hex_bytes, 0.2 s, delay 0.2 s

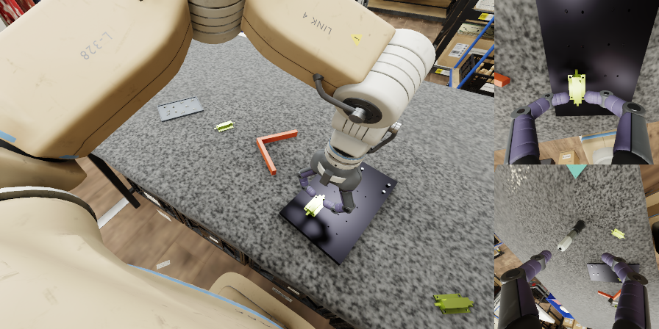R 502 148 24, 18 94 29, -86 29 -42, 80, tips 0 -49 146, 0 48 146. L 158 415 230, -1 100 -1, 70 0 -71, 20, tips 0 19 130, 0 -17 130. Base. Head 33 51. Camera 459, 0 78 63, 100 0 0

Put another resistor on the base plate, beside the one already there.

8008008008008008005C9800800800800800800800800800800800800D6E800800800800800800800800800800800
